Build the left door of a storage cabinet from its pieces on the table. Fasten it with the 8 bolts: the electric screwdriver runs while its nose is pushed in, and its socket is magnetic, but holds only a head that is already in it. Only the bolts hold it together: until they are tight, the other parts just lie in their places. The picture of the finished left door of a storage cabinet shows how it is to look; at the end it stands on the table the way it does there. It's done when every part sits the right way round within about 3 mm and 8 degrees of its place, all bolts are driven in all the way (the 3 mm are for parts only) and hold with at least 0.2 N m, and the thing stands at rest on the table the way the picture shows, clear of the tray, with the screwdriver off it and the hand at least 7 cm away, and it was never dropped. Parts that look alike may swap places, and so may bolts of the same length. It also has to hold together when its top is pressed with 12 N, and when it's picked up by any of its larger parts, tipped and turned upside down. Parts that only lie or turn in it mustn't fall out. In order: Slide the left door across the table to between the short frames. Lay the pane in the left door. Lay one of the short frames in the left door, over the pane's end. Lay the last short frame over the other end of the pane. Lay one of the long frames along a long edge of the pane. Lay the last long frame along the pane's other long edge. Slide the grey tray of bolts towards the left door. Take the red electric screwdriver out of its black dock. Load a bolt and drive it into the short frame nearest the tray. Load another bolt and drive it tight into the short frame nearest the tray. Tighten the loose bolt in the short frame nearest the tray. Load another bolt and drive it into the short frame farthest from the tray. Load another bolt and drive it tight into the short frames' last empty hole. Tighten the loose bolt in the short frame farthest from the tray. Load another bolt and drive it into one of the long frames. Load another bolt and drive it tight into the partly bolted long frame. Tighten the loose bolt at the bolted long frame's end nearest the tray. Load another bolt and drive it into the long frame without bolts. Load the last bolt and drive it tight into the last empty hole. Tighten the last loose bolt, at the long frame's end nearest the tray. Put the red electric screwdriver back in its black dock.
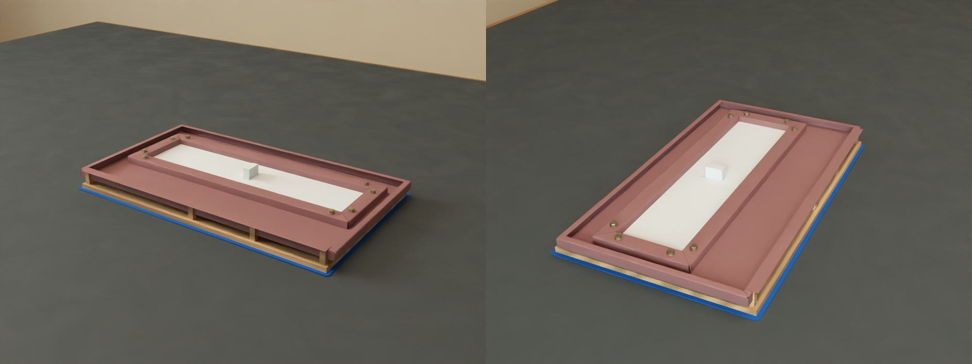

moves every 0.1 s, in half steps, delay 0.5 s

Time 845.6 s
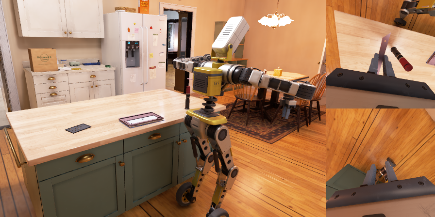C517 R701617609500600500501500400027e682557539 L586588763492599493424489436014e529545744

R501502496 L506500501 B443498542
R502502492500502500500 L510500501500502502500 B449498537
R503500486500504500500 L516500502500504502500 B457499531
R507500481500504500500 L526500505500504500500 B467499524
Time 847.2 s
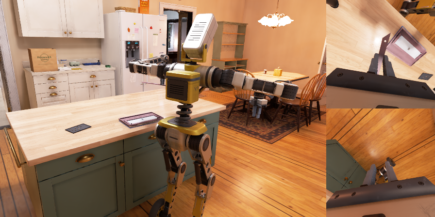C517 R653617612500600500536500407027e659557540 L491588716495599491452489413014e441545674

R489500518500494500500 L478500488500494502500 B500500566
R490500516500496500500 L481500487500496502500e492506482 B500500570
R490500516500496500500e497500518 L483500487500496500500 B500500573
R491500512 L486498488e496502484 B500500576
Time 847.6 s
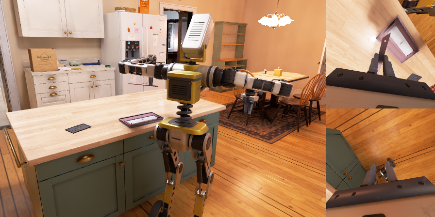C517 R646617632500600500551500414027e663558558 L469588706496599490467490406014e429545659

R491500510502496500500e497498512 L488500489500498500500 B500500579
R492500508 L490502489500496500500e499508489 B500500581
R494498507500498500500 L494500492 B500500582
R495500503 L497500495 B500500582
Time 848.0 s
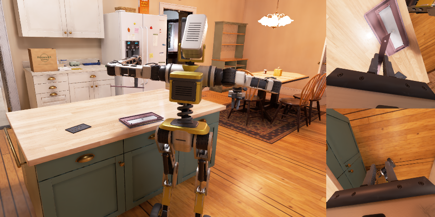C517 R631617657499600500571500429027e664560589 L441588687498599490491489401014e414545631

L499498498 B500500582
B500500581
R502500499 L501500502 B500500579
R507500498 L502500507 B500500576
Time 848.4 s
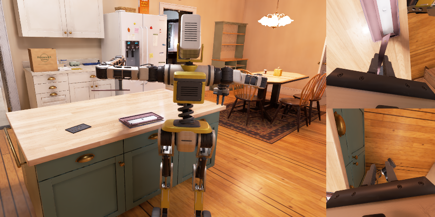C517 R607617680499600500587501451027e658560622 L417588658502599490518490402014e406544597

R509502498500502500500 L502500509498502500500 B500500573
R509500496 L503500511 B500500570
R511500497500502500500 L503500513500502500500 B500500566
R513500497500504500500 L502498515500504502500 B500500561
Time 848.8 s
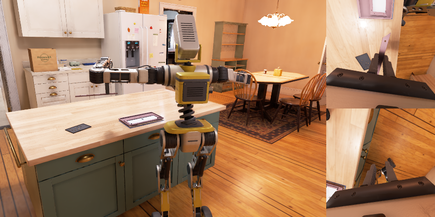C517 R580617695500600499597500474027e643561653 L402588625504599491542490410014e407545563

R517500498500504500500 L501498519500504502500 B500500556
R519500499500504500500 L500500523500504500500 B500500550
R521500497500506500500 L500500523500506500500 B500500543
R523500498500506500500 L501500527500506500500 B500500537
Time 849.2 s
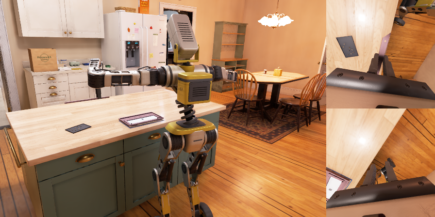C517 R556617702500600499600500496027e626560675 L396588597506599491560489421014e414545537

R523502500500506500500 L499500529500506500500 B500500530
R525500500500506500500 L499500529500506500500e484494521 B500500523
R527500501500506500500 L498500531500506500500 B500500516
R527500501502506500500 L498500531500506500500 B500500508
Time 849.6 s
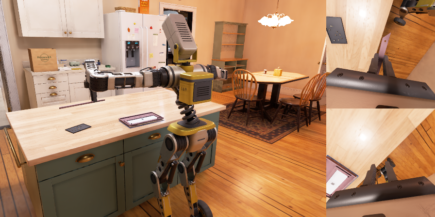C517 R540617703500600499600500509027e611560687 L395588578507599492570489430014e421546519

R527502499500506500500 L498500531500506500500
R525500500500506500500 L499500529500506500500
R516500500 L499500518
R506500500 L500500508
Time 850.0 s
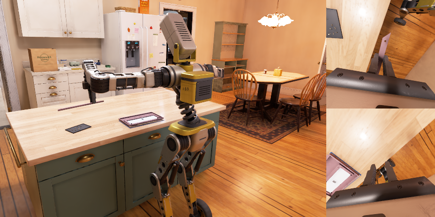C517 R535617703500600499599500513027e606558692 L395588572507599492573489432014e424546513

hold
R502500500
L500500502
hold
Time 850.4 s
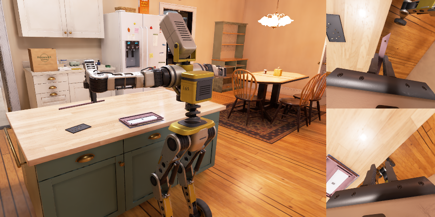C517 R539617703500600500600500509027e610555690 L395588577507599492570489430014e422546517

hold
R500500500500502500500
R500500500500500500500
hold
hold
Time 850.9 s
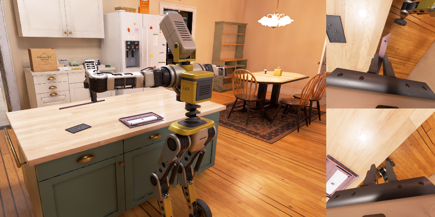C517 R540617703500600500600500509027e610555690 L395588578507599492570489430014e421546518

hold
L503502503
L510506511
L521512524
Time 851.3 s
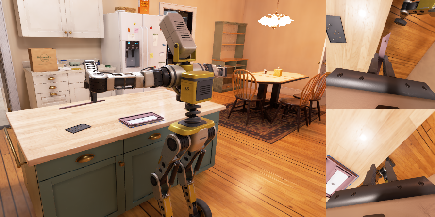C517 R540617703500600500600500509027e610555690 L395588578507599492570489430014e421546518

L535520540502502500500
L548528554502504500500
L558534562501504502500
L563538568
L566538571502502500500
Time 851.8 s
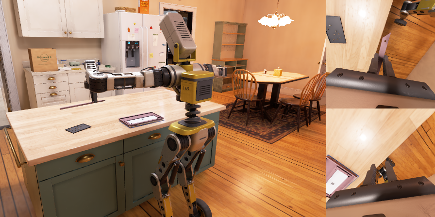C517 R540617703500600500600500509027e610555690 L396588579507599492570489430014e421546518

L566538571504504501500
L567538569
L567538569502504500500e484518570
L566536571502504500500
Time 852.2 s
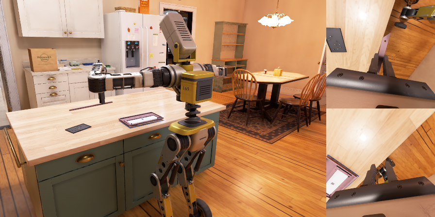C517 R540617703500600500600500509027e610555690 L406594590506600493569491428014e418548524

L566534571
L565536568501502502500
L565534568503504503500
L565534568504504501500
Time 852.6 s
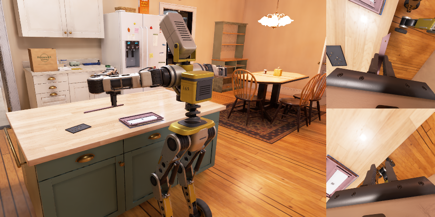C517 R540617703500600500600500509027e610555690 L421603605505600494568492427014e413553537

L566534566504504501500e513522586
L564538566
L563538568501502502500
L565538568501504502500
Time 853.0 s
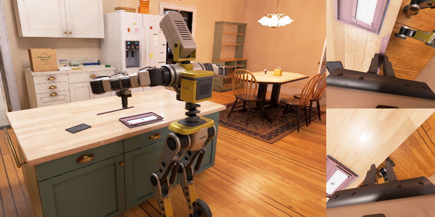C517 R540617703500600500600500509027e610554690 L436611621504600495566494425014e411558555

L567538569504504501500
L565536570504504501500
L564534572
L564536572501502502500
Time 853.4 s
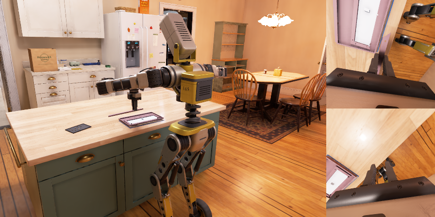C517 R540617703500600500600500509027e611555690 L450619636503600497564496423014e414564574

L561536569503504503500
L554530563
L543524550502502500500
L529516532
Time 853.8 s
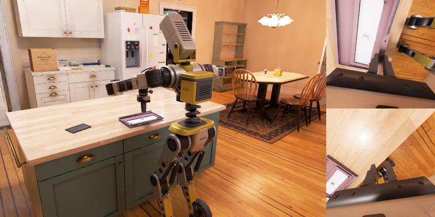C517 R540617703500600500600500509027e611555690 L465627651502600498562497422014e424570592

L514508518
L504502507
hold
hold
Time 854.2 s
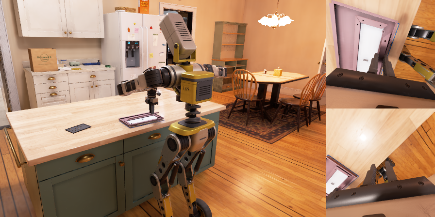C517 R540617703500600500600500509027e611555690 L478635666500600499560499420014e438573608

hold
hold
L500500500
hold
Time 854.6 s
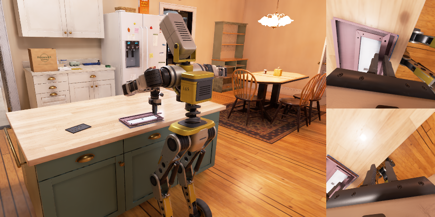C517 R540617703500600500600500509027e610555690 L483637671500600499560500420014e443574612

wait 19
L499504498
L497506497500502500500
L493512494
L490516489
L489518487502502500500
L488518489
L491516494
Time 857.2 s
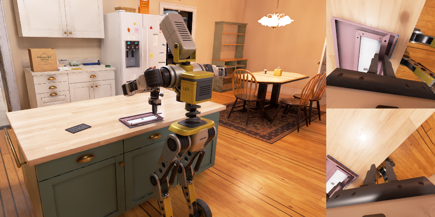C517 R540617703500600500600500509027e611555690 L482638671500600499560500420014e443574611

L495514497
L499512498
L500510500
L500508502
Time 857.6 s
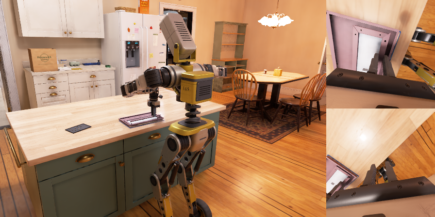C517 R540617703500600500600500509027e611555690 L480641669500600500559500419014e441576609

L500506500
L500506500
L500506500
L500504500
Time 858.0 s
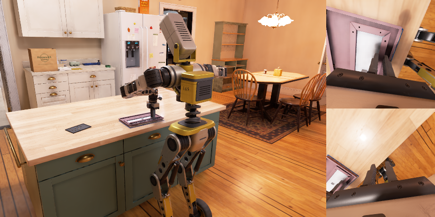C517 R540617703500600500600500509027e611555690 L479644668500600500559500419014e441577608

L500502500
hold
hold
hold
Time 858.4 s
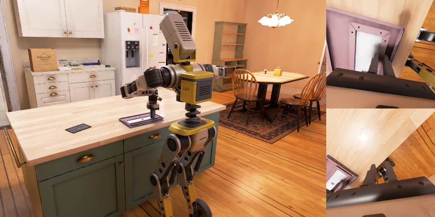C517 R540617703500600500600500509027e611555690 L479646668500600500559500419014e441578608

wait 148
L500500500500500500514
L500500500500500500507
hold
hold
hold
L500494500
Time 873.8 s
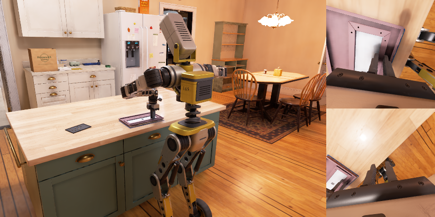C517 R540617703500600500600500509027e611555690 L479646668500600500559500419014e441578608

L499486498
L495476495
L490468489
L476464473
L461466457
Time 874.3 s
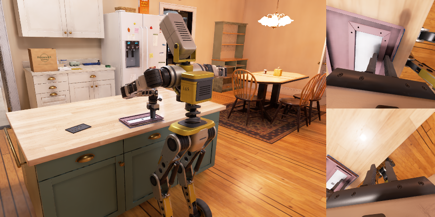C517 R540617703500600500600500509027e611555690 L479646668500600500559500419021e441578608

L447472443
L438476435498502500500
L435478430
L436480428
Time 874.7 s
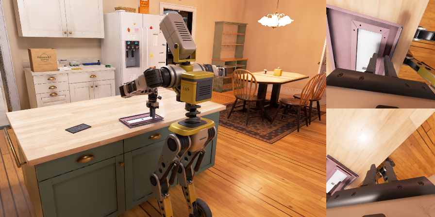C517 R540617703500600500600500509027e611555690 L478641667500600500559500419021e439576607

L436480428500500500500
L434480429
L434478429
L436478428
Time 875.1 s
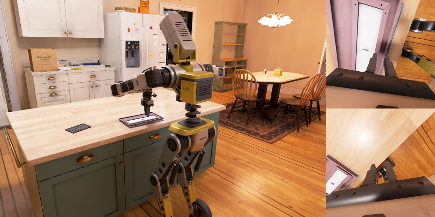C517 R540617703500600500600500509027e611555690 L467635655500600500558500419021e427572595

L438480428
L437480430
L434478429
L432478429498502500500
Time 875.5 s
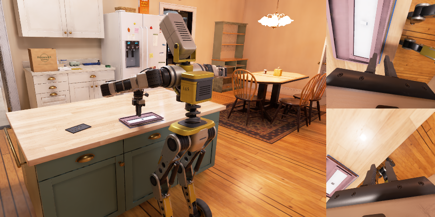C517 R540617703500600500600500509027e611555690 L452630639500600501558501419021e416568577

L432478429
L435480432
L444482438
L451484448
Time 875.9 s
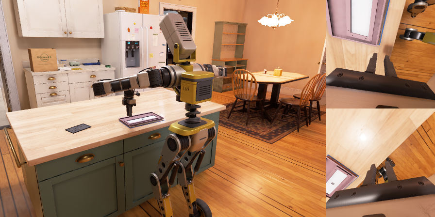C517 R540617703500600500600500509027e611555690 L438625623500600501558501419021e412562556

L466488464
L481494479
L492498492
hold
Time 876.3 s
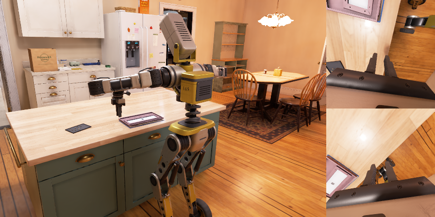C517 R540617703500600500600500509027e611555690 L423620608500600500557500418021e414556537

L500500500
hold
hold
hold
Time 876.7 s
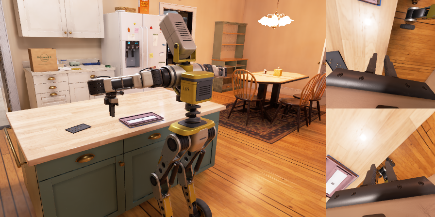C517 R540617703500600500600500509027e611555690 L415618599500600500557500418021e416553527

B500500502
R496500501 L499500496 B500500507
R487500501500498500500 L497500487500498500500 B500500513
R480500499500494500500 L497500481500496500500 B500500520
R477500500500494500500 L498500477502494500500 B500500527
R477500500500494500500 L500500477502494500500 B500500533
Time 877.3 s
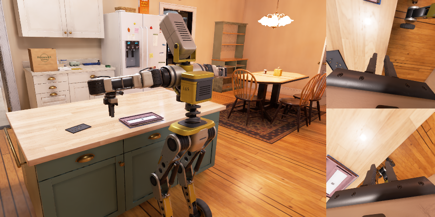C517 R540617703500600500600500509027e611555690 L415618599500600500557500418021e416553527

R478498498500494500500 L500500477500494500500 B500500538
R478500496500496500500 L500500477498494500500 B500500543
R478500496500496500500 L502500478500496500500 B500500549
R478500496500494500500 L504500478500496500500 B500500554
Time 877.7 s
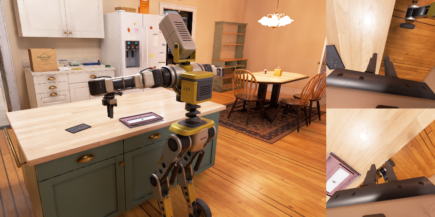C517 R533617703500600500599500515027e604556694 L414618592500600500561500421021e420552521

R481500495 L503502480500494500500 B500500559
R483500494500496500500 L503502480 B500500563
R483500494500496500500 L504500483500496500500 B500500568
R485500494500496500500 L504498485500496500500 B500500571
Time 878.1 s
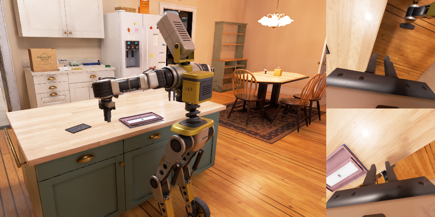C517 R514617702500600500595500530027e586558702 L414618573500600500573500432021e430551503

R487500493502496500500 L505500487500496500500 B500500574
R489500493502496500500 L505500487 B500500577
R491500494 L505500489500498500500 B500500579
R491500494500498500500 L506500491500498500500 B500500581
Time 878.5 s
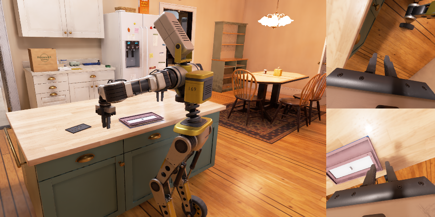C517 R489617694500600499587500550027e559559710 L419618547499600500586501449021e450549483

R493500494 L506500493 B500500582
R497500497500498500500 L503500495500498500500 B500500583
R499500498 L502500499 B500500583
R499500498 L502500499 B500500583
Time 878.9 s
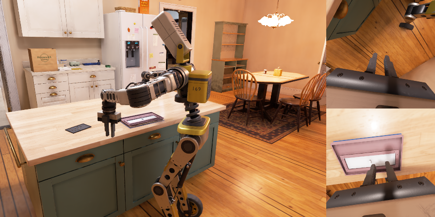C517 R462617679500600500571500570027e526560711 L432618519499600500596501473021e478548464

B500500583
L500500500 B500500582
R501498502 L498500501 B500500579
R502500507 L495500503 B500500577
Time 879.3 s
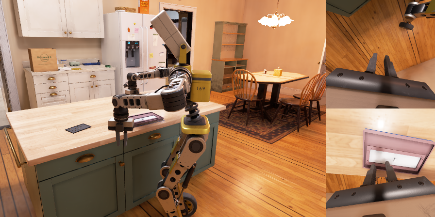C517 R439617656500600500550500587027e493561704 L453618493499600500600501499021e512548454

R502500509500502500500 L493500504500502498500 B500500575
R502500507 L491500504 B500500572
R504500509500502500500 L489500503500502500500 B500500568
R503500513498504500500 L489500503500504500500 B500500564
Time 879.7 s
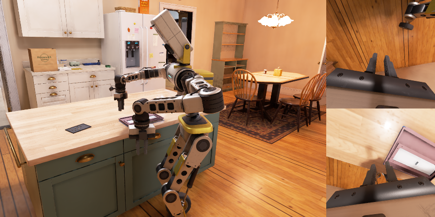C517 R423617629500600500526500597027e463561689 L479618475499600500597501525021e546547452

R500500515 L487500503 B500500560
R500500515500504500500 L485500502500504500500 B500500556
R502500515500504502500 L483500502 B500500551
R502500517500504502500 L483500502498504500500 B500500545
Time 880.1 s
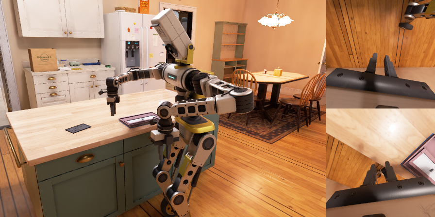C517 R416617603500600500504499600027e441561670 L503618466500600500589500546021e573548457

R499500520500504500500 L481498501498506500500 B500500539
R498500522500506498500 L479498501500506500500 B500500534
R498500522500506500500 L477500500 B500500528
R499500520500504500500 L477500500500504500500 B500500522
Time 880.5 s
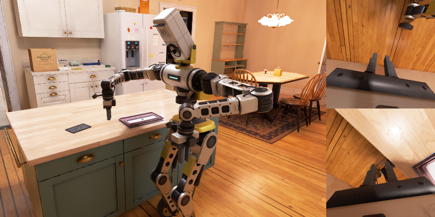C517 R414617583501600500488500599027e428560654 L523618462500600500580500560021e594549465

R498500522500506500500 L477500500500506500500 B500500515
R498500524500506500500 L477500500500506500500e479500486 B500500509
R497500526500506500500 L475500500500506500500 B501500501
R496500530500506500500 L469500500500508500500 B507500487
